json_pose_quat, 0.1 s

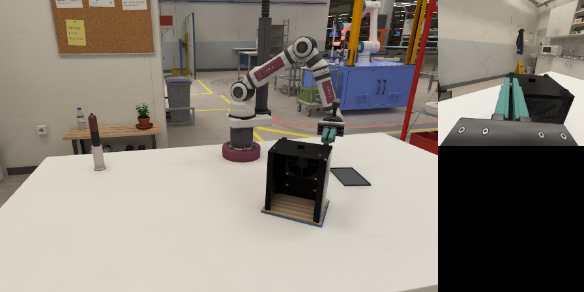R 453 131 216, 81 -59 0, -59 -81 -3, 6. Camera 1206 -345 497, -92 19 -34, 20 98 -1
{"arm": {"position": [0.453, 0.131, 0.216], "rotation": [0.208, 0.668, -0.231, 0.676], "gripper": 0.006}}

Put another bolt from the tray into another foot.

{"arm": {"position": [0.454, 0.132, 0.215], "gripper": 0.000}}
